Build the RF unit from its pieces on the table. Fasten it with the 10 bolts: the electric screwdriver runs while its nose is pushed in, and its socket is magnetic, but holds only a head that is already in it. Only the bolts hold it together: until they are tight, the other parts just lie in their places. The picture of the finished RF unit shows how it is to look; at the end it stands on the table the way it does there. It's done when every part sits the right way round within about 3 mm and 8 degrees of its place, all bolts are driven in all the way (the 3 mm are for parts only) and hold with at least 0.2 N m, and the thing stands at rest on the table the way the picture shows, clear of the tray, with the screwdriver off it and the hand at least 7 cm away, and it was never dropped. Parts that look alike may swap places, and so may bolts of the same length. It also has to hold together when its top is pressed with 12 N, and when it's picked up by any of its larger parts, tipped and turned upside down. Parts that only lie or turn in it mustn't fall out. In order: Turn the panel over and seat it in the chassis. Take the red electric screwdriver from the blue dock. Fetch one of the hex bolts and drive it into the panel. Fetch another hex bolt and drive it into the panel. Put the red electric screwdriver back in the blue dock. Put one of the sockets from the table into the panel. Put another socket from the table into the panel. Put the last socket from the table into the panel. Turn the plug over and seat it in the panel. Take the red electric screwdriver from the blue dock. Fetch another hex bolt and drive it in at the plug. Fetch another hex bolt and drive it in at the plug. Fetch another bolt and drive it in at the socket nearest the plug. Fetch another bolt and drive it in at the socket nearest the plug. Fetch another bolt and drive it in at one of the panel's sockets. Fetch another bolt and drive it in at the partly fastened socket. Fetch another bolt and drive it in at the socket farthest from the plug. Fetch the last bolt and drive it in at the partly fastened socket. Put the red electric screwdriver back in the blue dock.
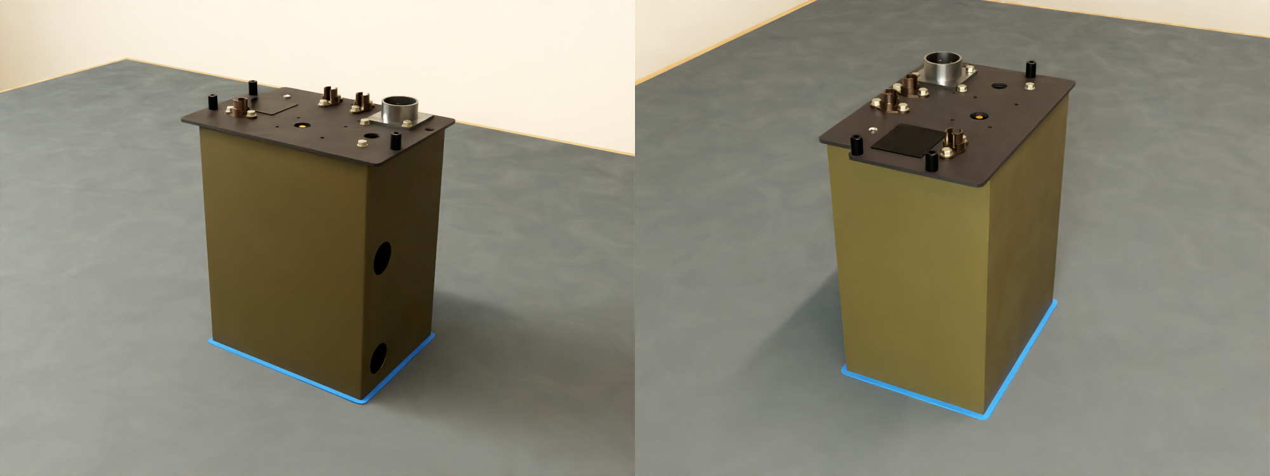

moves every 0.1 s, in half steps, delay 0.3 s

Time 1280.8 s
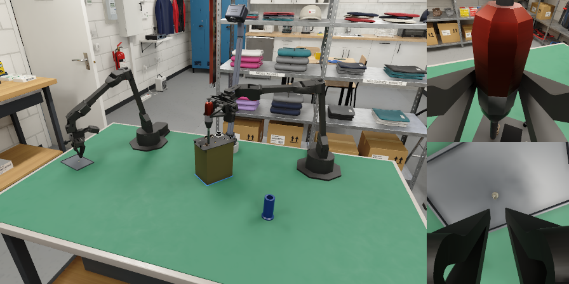C527 R331681562498600498440500580014 L495607514438531427423493563033

L510460493
hold
hold
hold
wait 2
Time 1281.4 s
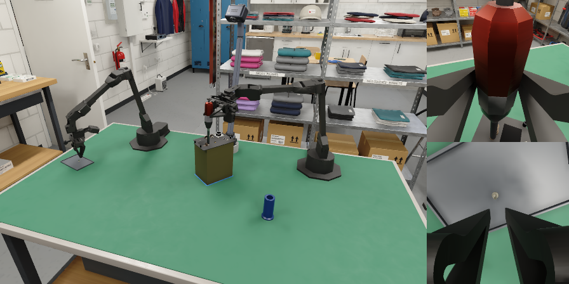C527 R331681563499600498440500580014 L495607514438530428423492563033

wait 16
L513468499
L514480503
L515494502
L517508498
L514512498
L509508497
hold
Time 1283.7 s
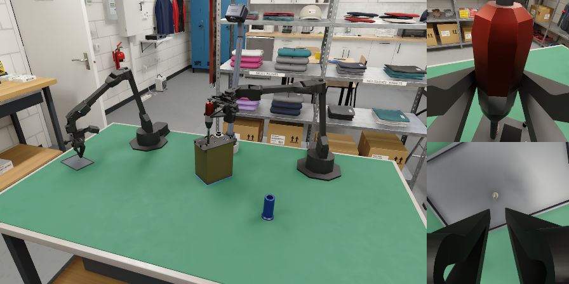C527 R331681563499600498440500580014 L496607514438529427423491563033

hold
L503508497
hold
L503508497
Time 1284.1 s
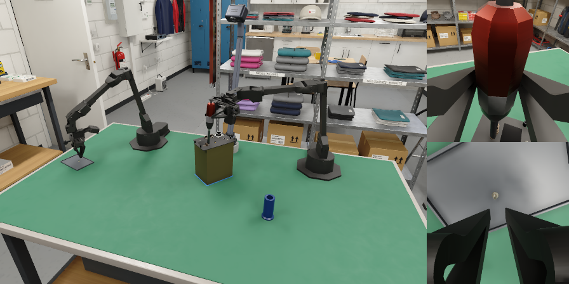C527 R331681563499600498440500580014 L497608514437526427423489563033

hold
hold
hold
hold
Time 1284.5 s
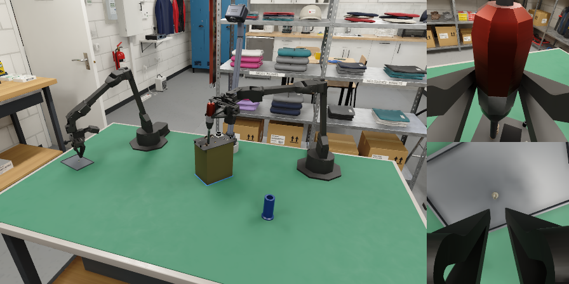C527 R331681563499600498440500580014 L497608514436526427423489563033

hold
hold
hold
hold
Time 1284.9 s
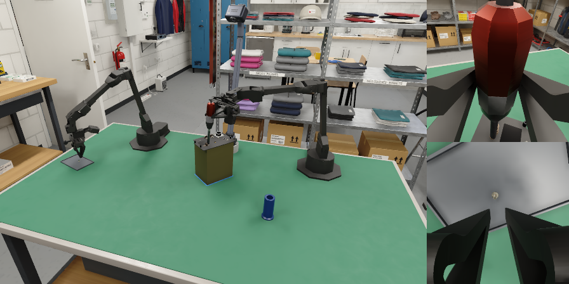C527 R331681563499600498440500580014 L497608514436526427423489563033

hold
hold
hold
hold
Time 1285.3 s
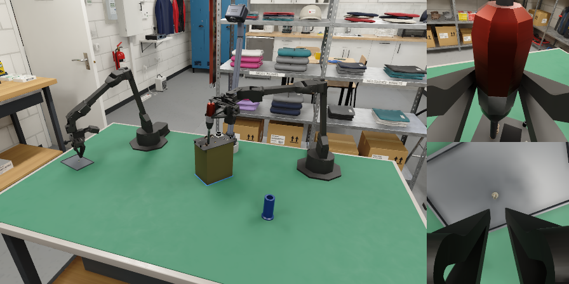C527 R331681563499600498440500580014 L497608514436526427423489563033

hold
hold
hold
hold
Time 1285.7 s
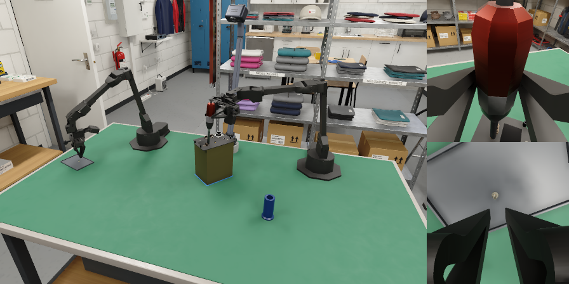C527 R331681563499600498440500580014 L497608514437526427423489563033

hold
hold
hold
hold
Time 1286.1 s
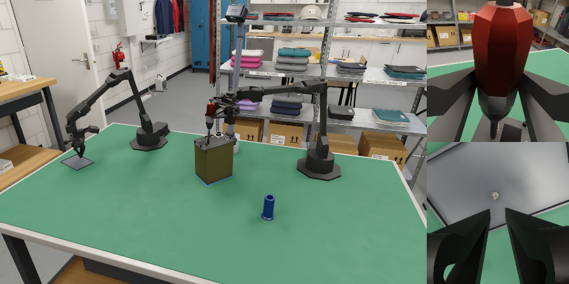C527 R331681563499600498440500580014 L497608514437526427423489563033

hold
hold
hold
hold
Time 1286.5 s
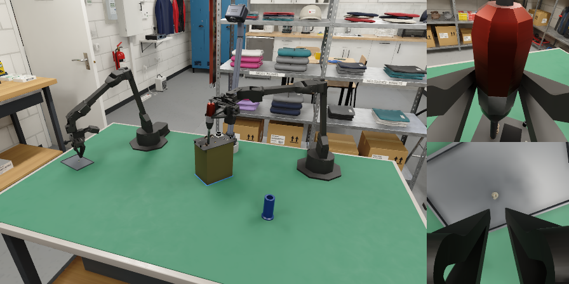C527 R331681563499600499440500580014 L497608514437526427423489563033

hold
L501508499
hold
hold
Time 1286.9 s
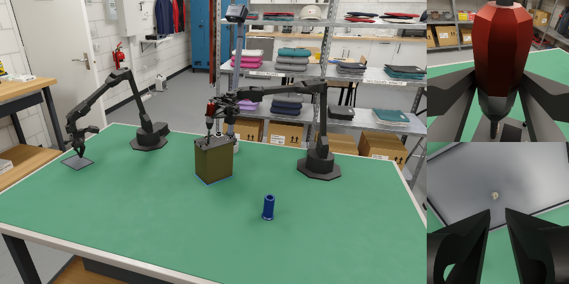C527 R331681563499600499440500580014 L497608514437526427423489563033

L503506497
hold
hold
hold
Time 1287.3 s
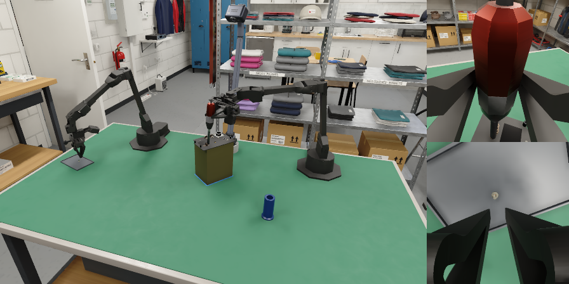C527 R331681563499600499440500580014 L497608514437526427423489563033

L501508499
hold
hold
hold
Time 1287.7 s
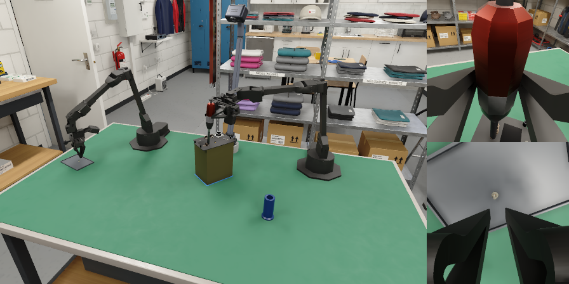C527 R331681563499600499440500580014 L497608514437526427423489563033

hold
hold
hold
hold
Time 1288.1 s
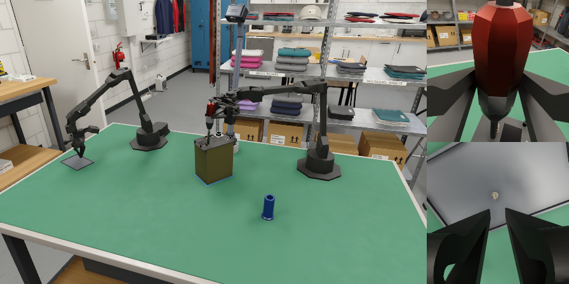C527 R331681563499600499440500580014 L497608514437526427423489563033

L503506497
hold
hold
hold
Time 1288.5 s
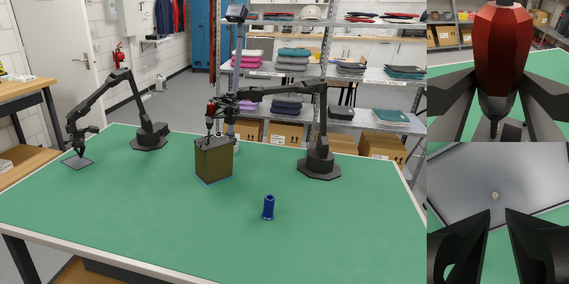C527 R331681563499600499440500580014 L497608514437526427423489563033

hold
hold
hold
hold
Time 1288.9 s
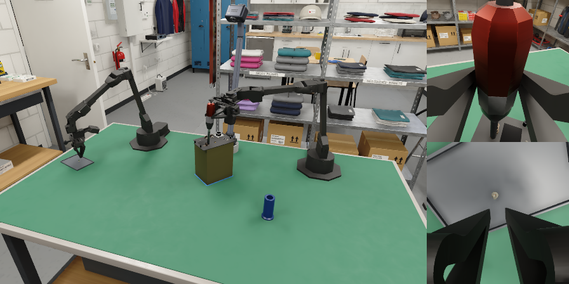C527 R331681563499600499440500580014 L497608514437527427423489563033

L501506499
hold
hold
hold
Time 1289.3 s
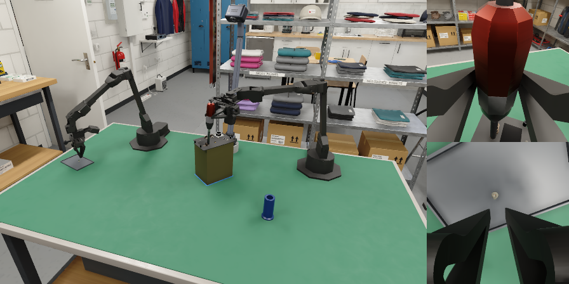C527 R331681563499600499440500580014 L497608514437527427423489563033

hold
L499496496
L499484493
L496472496
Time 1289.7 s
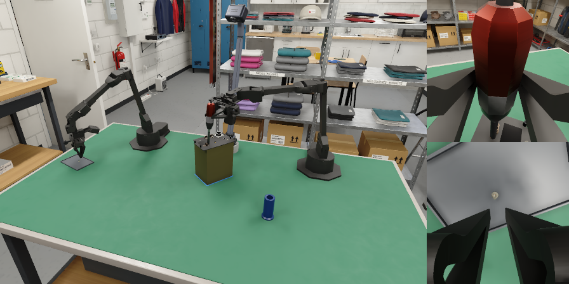C527 R331681563499600499440500580014 L497608514437527427423489563033

L493466498
L494464500
hold
hold
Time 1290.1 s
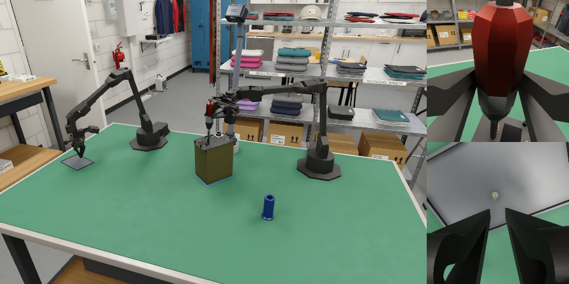C527 R331681563499600499440500580014 L496608514437528428423491563033

L501462501
hold
hold
hold
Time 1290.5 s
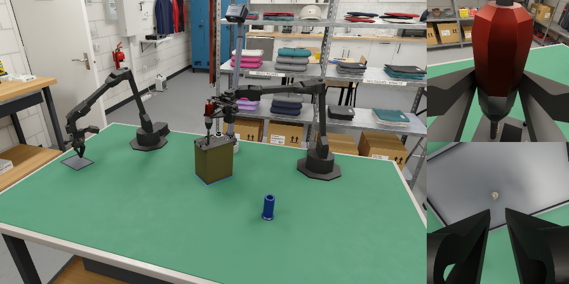C527 R331681563499600499440500580014 L495608514438530427422492563033

hold
hold
hold
hold
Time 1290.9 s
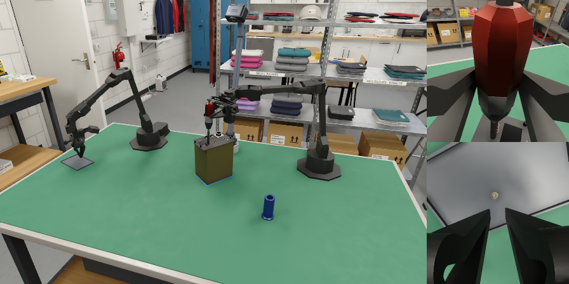C527 R331681563499600499440500580014 L495608514438530427422492563033

hold
hold
hold
hold
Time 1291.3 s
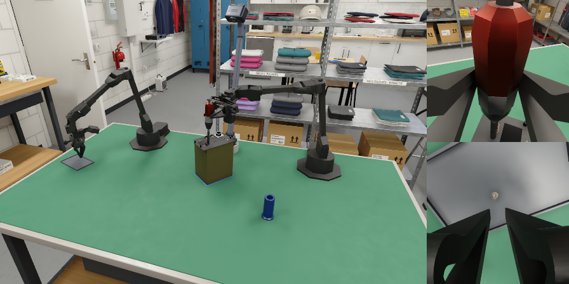C527 R331681563499600499440500580014 L495608513438530427422492563033

hold
hold
hold
hold
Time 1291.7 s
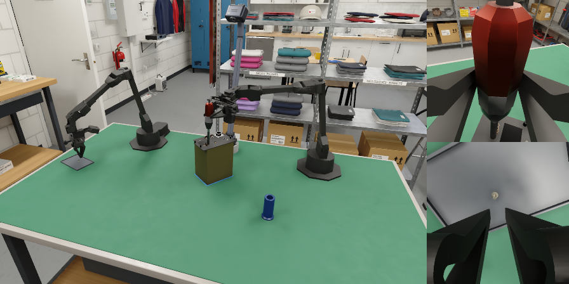C527 R331681563499600499440500580014 L495608513438530427422492563033

hold
hold
hold
hold
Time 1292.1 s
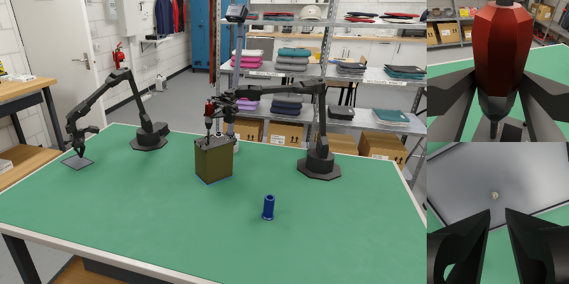C527 R331681563499600499440500580014 L495608513438530427422492563033

L503466503
L508476506
L513488505
L515502502
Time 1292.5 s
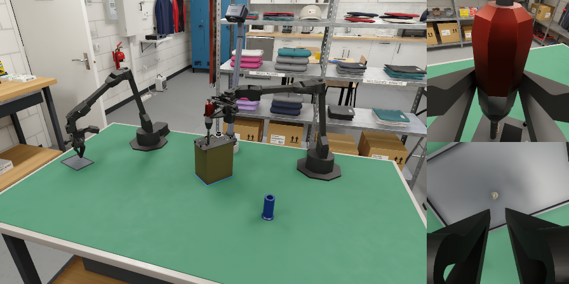C527 R331681563499600499440500580014 L495608513438530427422492563033

L514510498
L510510499
hold
hold
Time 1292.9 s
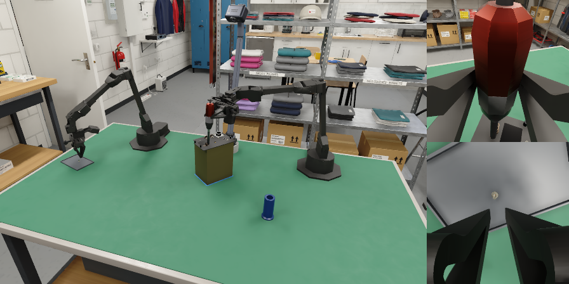C527 R331681563499600499440500580014 L496609514437528427423490563033

hold
hold
hold
hold
